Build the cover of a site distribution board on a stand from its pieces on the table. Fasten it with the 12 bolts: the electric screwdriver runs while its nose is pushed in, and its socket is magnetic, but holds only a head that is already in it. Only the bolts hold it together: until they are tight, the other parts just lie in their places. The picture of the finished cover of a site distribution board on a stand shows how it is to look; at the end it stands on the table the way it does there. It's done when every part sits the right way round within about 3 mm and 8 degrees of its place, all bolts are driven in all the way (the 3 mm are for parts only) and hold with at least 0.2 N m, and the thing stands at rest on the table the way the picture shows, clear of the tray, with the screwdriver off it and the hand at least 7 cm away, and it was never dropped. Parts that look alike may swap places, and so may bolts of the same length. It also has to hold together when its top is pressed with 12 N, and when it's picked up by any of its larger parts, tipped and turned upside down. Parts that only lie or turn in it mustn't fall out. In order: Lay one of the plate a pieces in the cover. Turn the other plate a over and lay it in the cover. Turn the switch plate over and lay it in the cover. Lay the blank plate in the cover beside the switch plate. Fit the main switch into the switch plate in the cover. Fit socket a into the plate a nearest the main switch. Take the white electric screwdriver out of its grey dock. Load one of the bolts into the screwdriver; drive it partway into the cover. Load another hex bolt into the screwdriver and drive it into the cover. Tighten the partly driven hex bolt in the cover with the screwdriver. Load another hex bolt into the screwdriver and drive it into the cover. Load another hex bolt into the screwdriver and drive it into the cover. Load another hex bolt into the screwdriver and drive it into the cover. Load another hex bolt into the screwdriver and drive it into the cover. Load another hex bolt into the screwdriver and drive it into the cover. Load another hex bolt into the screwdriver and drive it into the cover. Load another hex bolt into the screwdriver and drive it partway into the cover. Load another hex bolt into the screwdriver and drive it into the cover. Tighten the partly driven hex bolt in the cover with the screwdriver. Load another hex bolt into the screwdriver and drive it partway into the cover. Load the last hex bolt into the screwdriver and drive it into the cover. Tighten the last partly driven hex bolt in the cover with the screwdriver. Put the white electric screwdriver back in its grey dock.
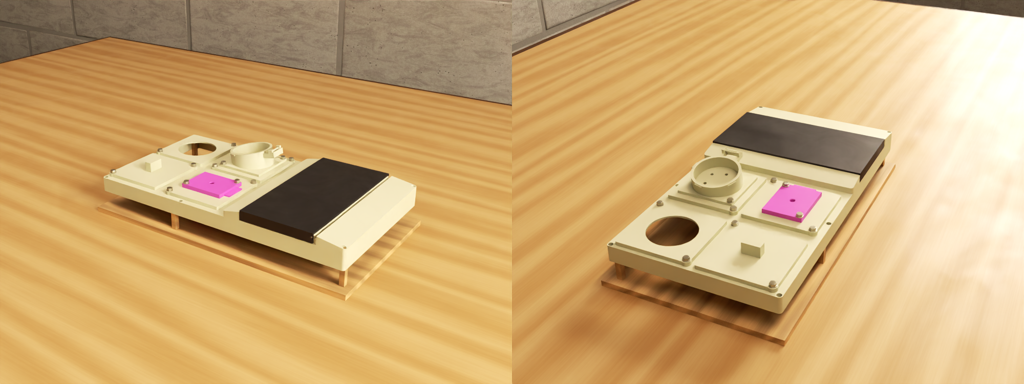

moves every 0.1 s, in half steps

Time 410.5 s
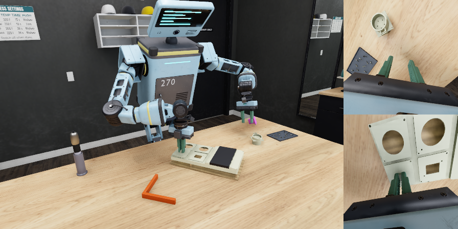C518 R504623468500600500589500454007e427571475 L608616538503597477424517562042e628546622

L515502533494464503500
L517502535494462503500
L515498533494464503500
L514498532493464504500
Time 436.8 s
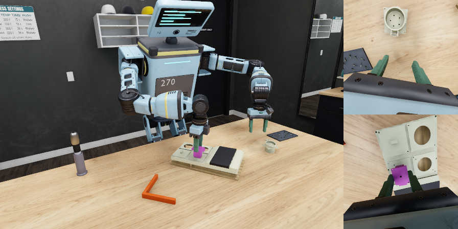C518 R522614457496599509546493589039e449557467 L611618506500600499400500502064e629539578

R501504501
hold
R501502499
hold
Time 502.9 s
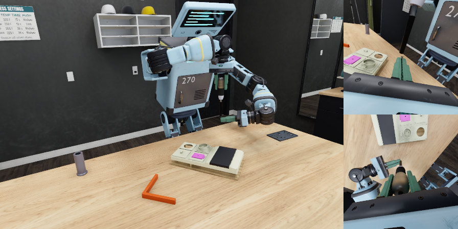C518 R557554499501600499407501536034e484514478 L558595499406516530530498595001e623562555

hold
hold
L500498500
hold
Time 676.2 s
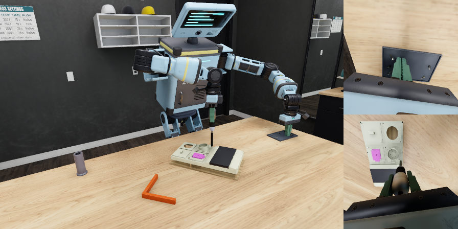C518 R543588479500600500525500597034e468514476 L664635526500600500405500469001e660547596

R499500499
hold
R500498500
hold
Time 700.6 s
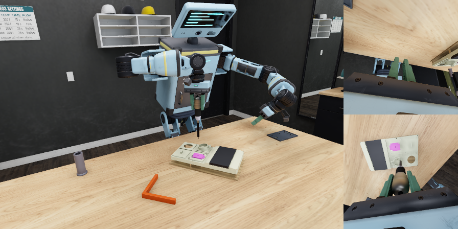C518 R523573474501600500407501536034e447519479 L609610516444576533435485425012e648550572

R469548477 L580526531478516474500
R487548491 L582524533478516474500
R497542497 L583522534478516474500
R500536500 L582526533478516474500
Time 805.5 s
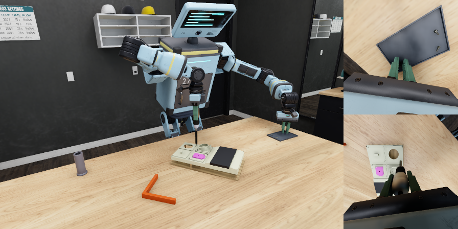C518 R524588488500600500525500597034e454502481 L666635536500600499405500532012e659557610

hold
L501502501
L500502500500500500488
R500500500
hold
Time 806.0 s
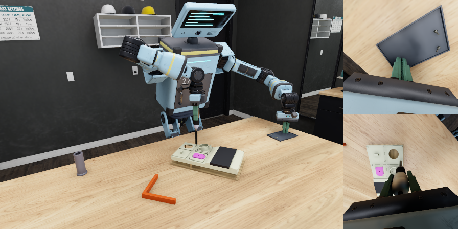C518 R524588488500600500525500597034e454502481 L666635536500600499405500532002e659558610

hold
hold
R501500501
hold
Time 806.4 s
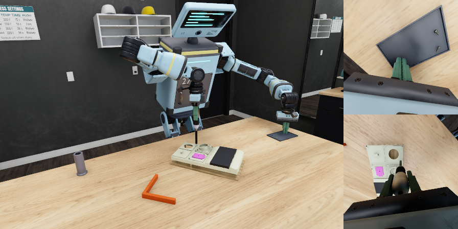C518 R524588488500600500525500597034e454502481 L666635536500600499405500532001e659558610

hold
hold
hold
hold
R500502500
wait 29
R501500501
R503500503
R503500503
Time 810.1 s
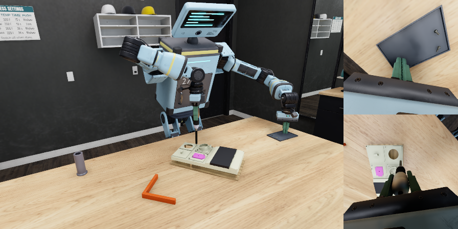C518 R525588489500600500525500597034e455502481 L666635536500600500405500532001e659558610

R503498503
hold
R500498503
R499498499
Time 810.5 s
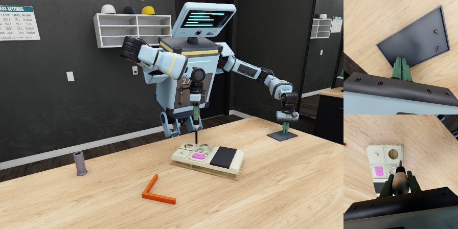C518 R525588489500600500525500597034e455502481 L666635536500600500405500532001e659558610

R499500499501502499500
R499500499
R499500499
hold
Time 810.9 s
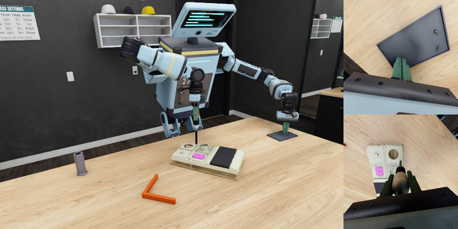C518 R524588489500600500526500597034e454502481 L666635536500600499405500532001e659558610

hold
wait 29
L500498500
R500504500 L494482500503498500500
R500506500 L484466496506494503500
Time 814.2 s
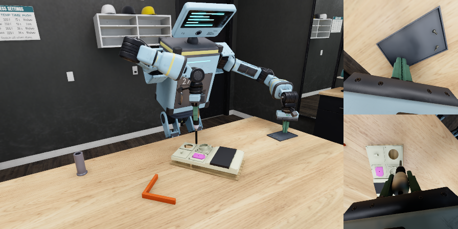C518 R524588489500600500526500597034e454502481 L665632536500600501405500531001e659557610

R500510500 L464464491514488508500
R500512500 L444472489522480512500
L433476484526476513500
L430476478526474513500
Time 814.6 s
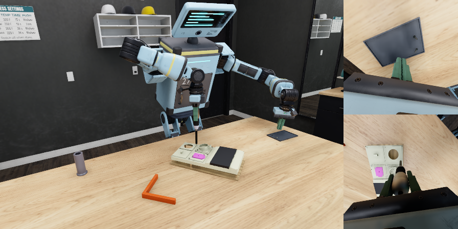C518 R524589489500600500526500597034e454502480 L653626533490598515402488516001e658557602

L427478476527474512500
L426478477527476512500
R500508500 L426478477526476513500
L430474476526474513500
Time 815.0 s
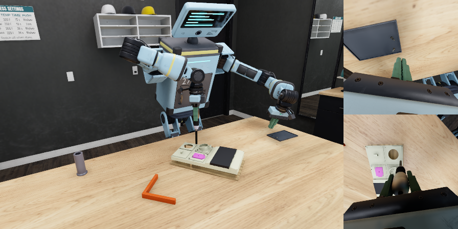C518 R524589488500600500526500597034e454503480 L637621528477592531403477493001e653560589

R500508500 L430476476526474513500e475498444
R499508499 L427476476526476513500e477486446
L427478476526476513500e478482447
R500508500 L426476474526474513500
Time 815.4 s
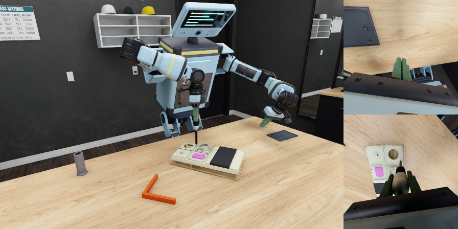C518 R524589488500600501526499597034e454503480 L621616523461582543409472471001e648558577

L427476473526474513500e473490453
L428474469524474512500
R500508500 L430476470524474512500
L428480474525474515500
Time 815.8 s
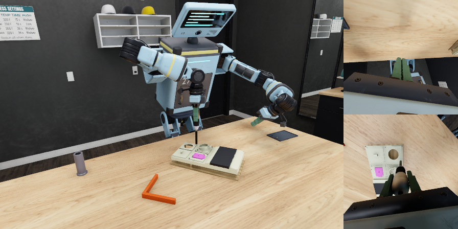C518 R524589488500600500526500597034e455503480 L605611517445568548419471448001e641558567

R500504500 L430480476525476515500
R500498500 L430480473526476513500
R500498500 L428480474526474513500
L426478474526474513500
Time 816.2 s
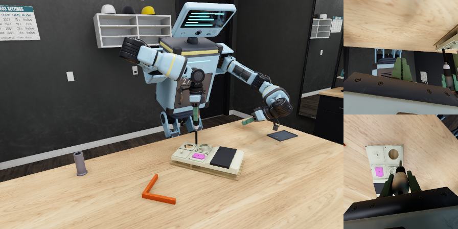C518 R524589488500600500526500597034e454502480 L590606512430553548434476429001e633561561

L427476473526474513500
L427476473524474512500
L428476471524474512500
L430474473526476513500
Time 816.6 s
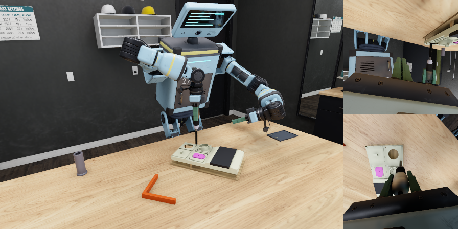C518 R524589488500600500526500597034e454502480 L574601506417537542450486414001e627564558

L431474471526474513500
L432474470525474515500
L442480474522478512500
L453486480517482508500
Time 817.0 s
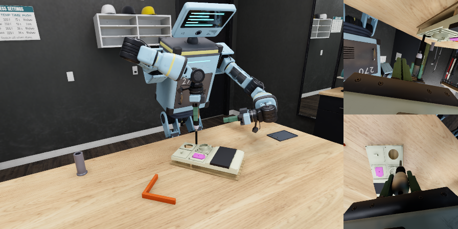C518 R524589488500600500526500597034e454502480 L561596500408522532467498406001e622568558

L473490488509490505500
hold
L499498499
hold
L500498500
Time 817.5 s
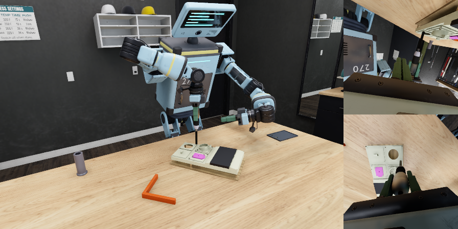C518 R524589488500600500526500597034e454502480 L558595499407520530470500405001e621569558

hold
hold
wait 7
R501504501
R506504505497500503500
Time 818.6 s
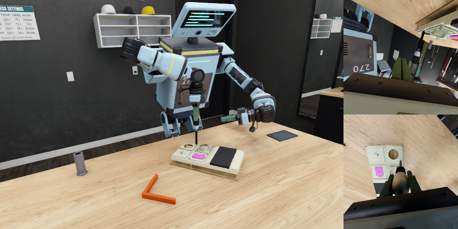C518 R525589489500600500526500597034e454502480 L558594499407520530469500405001e621569558

R515502511493500510500
R522502515489500515500 L501500499
R525504518488500519500
R526504519485500522500e595480504
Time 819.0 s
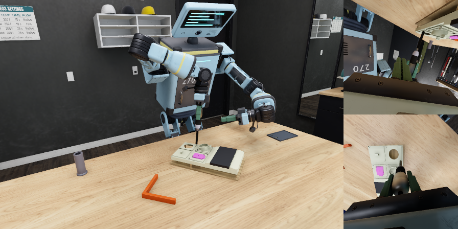C518 R528589491489599492525510596034e467499480 L559594499407520530469500405001e621569558

R529506519487500523500 Le504494498
R529508519487500523500
R529510519485500522500
R527514517485500522500
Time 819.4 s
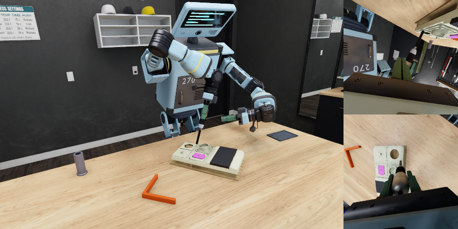C518 R535591495472594482522525594034e489497483 L559594499407520530469500405001e621568557

R526510516485500522500
R522512515487500520500
R520510513488500519500
R517508514491500516500
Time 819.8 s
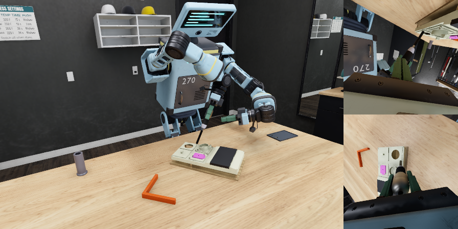C518 R540593498457586472517538591034e506500488 L559594499407520530469500405001e621568557

R513502509493500510500
R507492507
R503474503499500501500
R503456503500500500500
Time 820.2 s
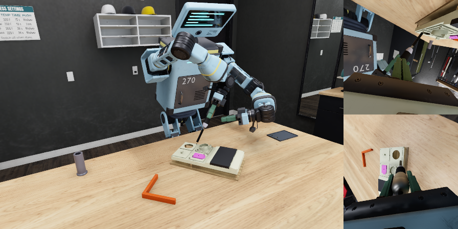C518 R542591500454583470515541590034e511500491 L558594499407520530469500405001e621568557

R506434500504500496500
R513420498507500490500
R523418499512500481500
R531424502516500474500
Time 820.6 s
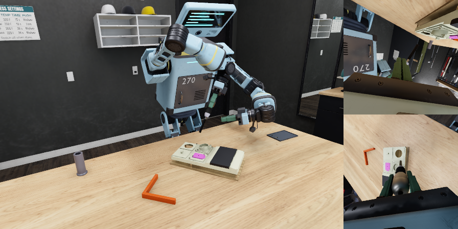C518 R544576500461588474518535592034e502491490 L559594499407520530469500405001e621568557

R533428503519500471500
R533432503519500471500
R531436502519500471500e449482493
R531442499519500471500
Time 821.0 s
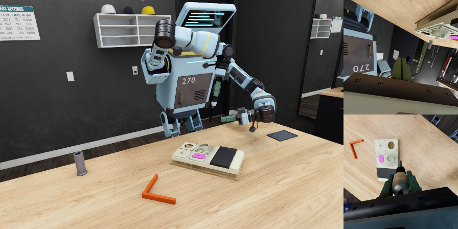C518 R551561501481597487524517596034e490487488 L559594499407520530469500405001e621568557

R531444496519500471500
R527456495518500475500
R518482495511500483500
R510504498505500491500
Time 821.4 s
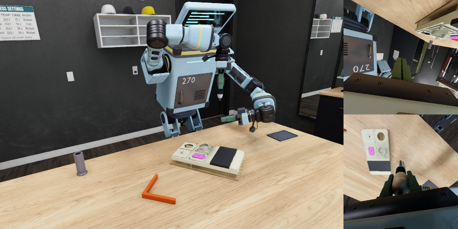C518 R557553500499600499526501597034e482487486 L558594499407520530469500405001e621568557

hold
hold
hold
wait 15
L499498501
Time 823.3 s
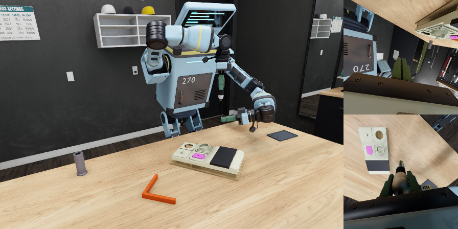C518 R557554500500600500526500597034e482488485 L558594499407520530469500405001e621568557

L494494503
L493492504
L494494503
L497496503
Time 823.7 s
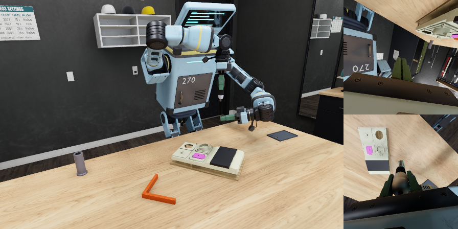C518 R557554500500600500526500597034e482488485 L557593500407520530469500405001e622568558

hold
hold
L499498499
R500498500500496500500
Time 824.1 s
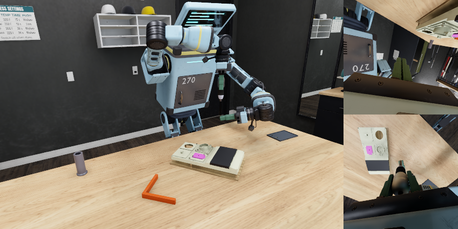C518 R557554500500600500525500597034e482488485 L557593500407520530469500405001e622568558

R499498501500482500500 L500498497
R497498500500466500500 L501498499
R500498500500448500500 L501498501
R500498500501436501500 L500498503
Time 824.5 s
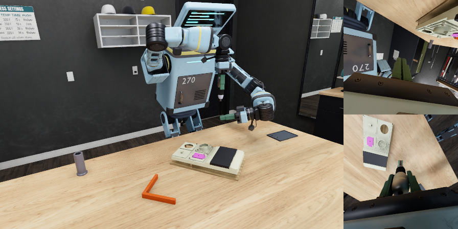C518 R557553500501600500495500600034e482490484 L557592500407520530469500405001e622568558

R501500501500430500500e503512494 L500500503
R500500500500428500500 L499500501e501504501
R500500500500428500500 L497498500
R497502500500430500500e500516494
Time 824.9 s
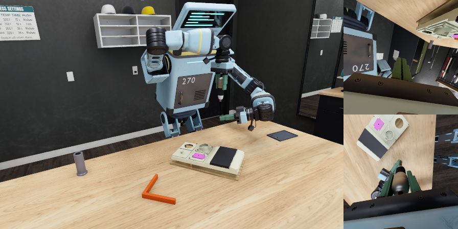C518 R557554500500600501445499583034e482495482 L557593500407520530469500405001e622569558

R497494500499430499500
R497498500499430499500 L500498500
R497502500500428500500
R499498499500438500500
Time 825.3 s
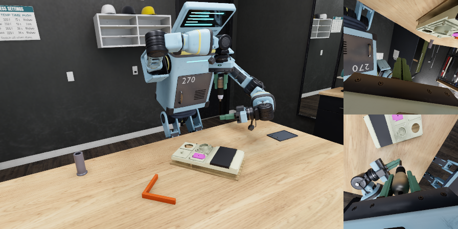C518 R557553500501600500410501545034e481497481 L557592500407520530469500405001e622568558

R500498500499466501500
R500498500499488501500
hold
hold
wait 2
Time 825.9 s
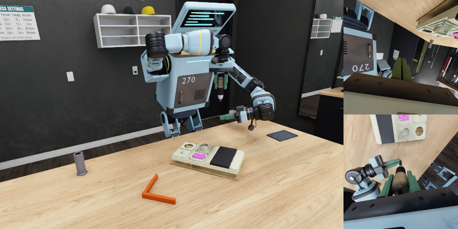C518 R557553500501600501406500535034e481499481 L557592500407520530469500405001e622567558

hold
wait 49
L500500500500500500515
L500500500500500500507
hold
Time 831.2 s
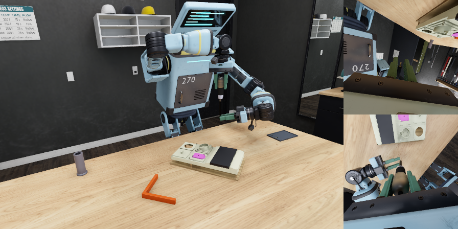C518 R557553500500600500406500535034e482498481 L557592500407520530470500405014e622567558

L515502498500500497500
L535504495498500496500
R491496497 L557512498494502489500
R477492492e474492498 L572522507491504478505
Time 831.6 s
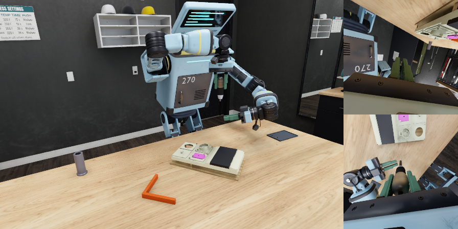C518 R556553499500600500406500535034e481498481 L564593499408524530469499405007e624565558

R456504486 L581528516488504469500e549480518
R434524482 L581534521485504467500
R420532480 L580526520483506465500
R411550478 L580542525486506465500
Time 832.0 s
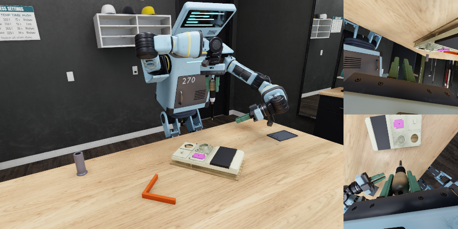C518 R543558496501600500406501535034e468500480 L581600503418549529465497406012e634561563

R414544475 L579534521485506467500
R417540475 L579532521485504467500
R414540475 L577532520486504465500
R408544472 L580530517486506465500
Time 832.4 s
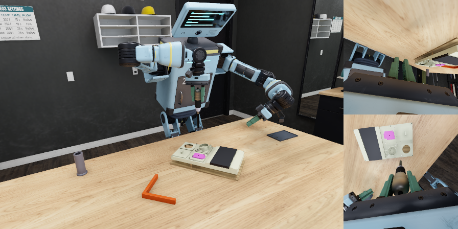C518 R525567490501600500406501535034e448508481 L598608508434571525462496408012e643556570

R411544466e409530527 L580530517485506467500
R414544463 L581532521485504467500
R431544471 L580532523486504465500
R448546482 L581534521486506465500
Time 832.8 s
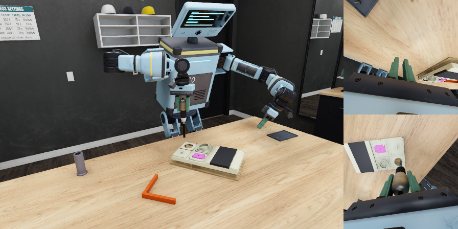C518 R507577483501600500406501535034e430515487 L616614512455587518457496410012e650552577

R470544491 L581534521485506467500
R487538496 L583532523485504467500
R499524499 L581528521486504465500
R500510500 L580526517486506465500
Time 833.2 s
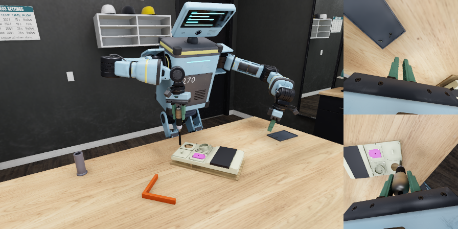C518 R503586482500600500406500535034e426519488 L634621516479597509453498412012e655550586

R500502500 L574528514486506468500
L566534515488504472500
R500500500 L544538511491502481500
L519538506
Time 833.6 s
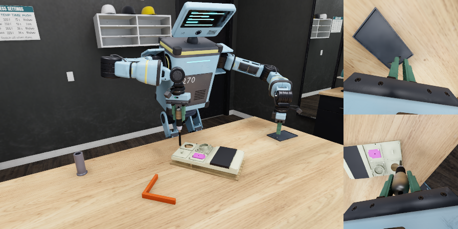C518 R503586482500600500406500535034e426520488 L647628519499600500450500413012e658550592

R501500499 L503526500
R501500499 L499514499
L499504499
hold
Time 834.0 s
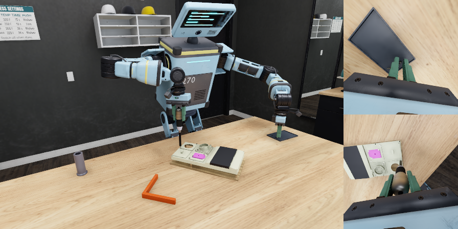C518 R503586482500600500406500535034e427520488 L647632519500600500450500413012e657552592

hold
R499500501
L500502500
R499498499
L500500500
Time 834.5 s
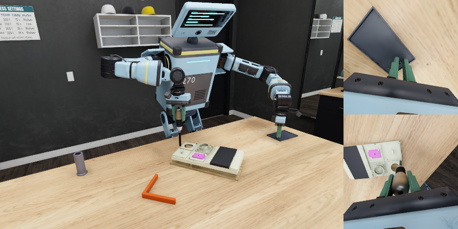C518 R503587482500600500406500535034e426520488 L647632519500600500450500413012e657552592

R501498499
hold
hold
hold
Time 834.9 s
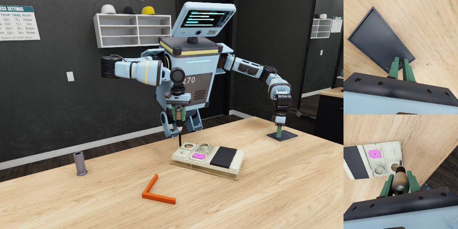C518 R503587482500600500406500535034e427520488 L647632519500600500450500413012e657552592

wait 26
R500500500 L500502500
R501502501 L499506499
R501502501 L499508499
R499502501 L500506500
